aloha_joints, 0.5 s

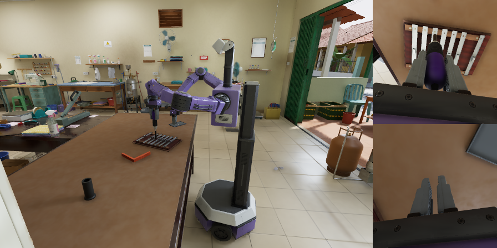R joints 126 13 37 99 111 56 43, 496 -88 70, 3 2 -100, -4 -100 -2, 14. L joints 112 60 79 103 -38 -117 -19, 494 275 225, 0 -2 -100, 98 -19 1, 31. Torso joints 678. Base. Camera -65 1325 581, 29 -90 -33, -95 -30 0
[1.962, 1.045, 1.380, 1.798, -0.655, -2.043, -0.333, 0.32, 2.193, 0.235, 0.654, 1.736, 1.945, 0.974, 0.755, 0.15, 0.678, 0.000, 0.000, 0.000]

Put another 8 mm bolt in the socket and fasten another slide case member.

[1.963, 1.045, 1.380, 1.799, -0.655, -2.044, -0.331, 0.00, 2.112, 0.529, 0.528, 1.610, 2.159, 1.176, 0.766, 0.15, 0.679, 0.000, 0.000, 0.000]
